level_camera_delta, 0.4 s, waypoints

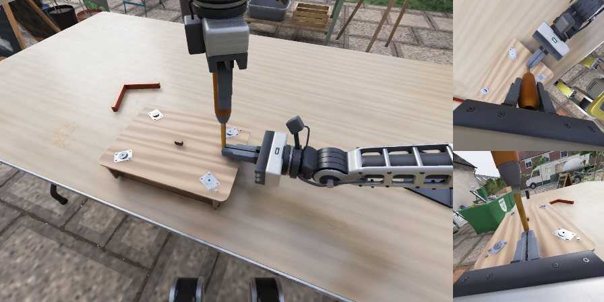R 3 357 281, -94 13 30, 30 0 95, 2. L -6 209 284, 1 100 0, 17 0 -99, 30. Base. Head 0 52. Camera 441, 0 79 62, 100 0 0

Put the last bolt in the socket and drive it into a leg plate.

R499497500501500501498 L500500499500499501470 B500500500 E499500
